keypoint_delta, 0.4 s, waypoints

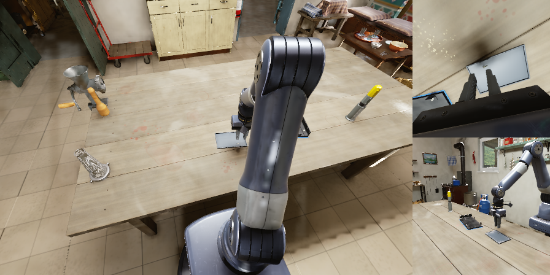R 164 632 508, 0 100 -1, -100 0 -2, 23. Base. Camera 689, 0 78 62, 100 0 0

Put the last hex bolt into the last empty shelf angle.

R489530495506500503496500503 B500500500
